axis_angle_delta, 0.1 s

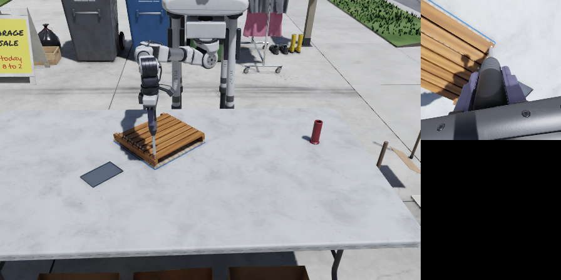R 809 -239 999, -1 0 -100, 100 -4 -1, 34. Base. Camera 2082 -106 1727, -84 7 -54, 6 100 2

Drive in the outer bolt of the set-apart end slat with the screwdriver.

position: 0.2 0.4 0.0; rotation: -0.71 -0.48 -0.52 0.1; gripper: 2.0
base: 0.0 0.0 0.0
